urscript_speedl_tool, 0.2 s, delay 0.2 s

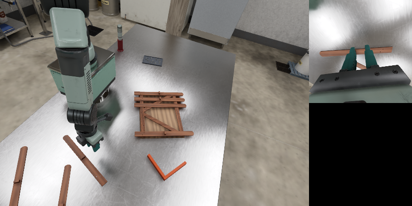R -174 681 329, 0 100 0, 81 0 -59, 26. Camera 773, 9 75 65, 99 -12 0

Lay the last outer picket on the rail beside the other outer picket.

speedl(in_tool([-0.056, -0.029, 0.055, 0.03, -0.02, 0.15]), a=5)
rq_move(185)
